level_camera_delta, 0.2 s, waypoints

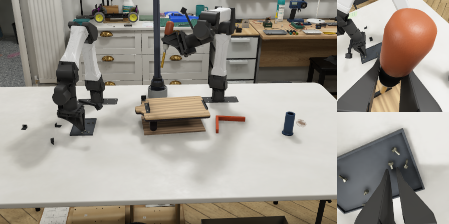R -359 815 1493, 0 100 -2, -16 -2 -99, 10. L -11 477 1657, -91 39 16, 32 42 85, 29. Camera 835, 0 44 90, 100 0 0

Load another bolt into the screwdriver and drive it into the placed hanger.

R500501500500500500500 L500500500500500500490
